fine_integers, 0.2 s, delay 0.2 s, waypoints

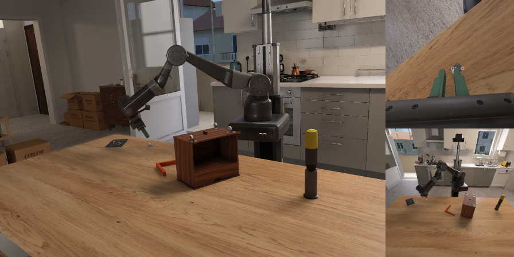R 248 -584 71, -48 14 -87, 64 73 -24, 14. Base. Camera 1688 466 503, -86 -45 -23, -45 89 -7
24760,-58397,7092,-9920,-24276,790,1450,0,0,0

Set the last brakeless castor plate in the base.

24431,-58650,7045,-13582,-24436,790,1450,-14,-60,-1
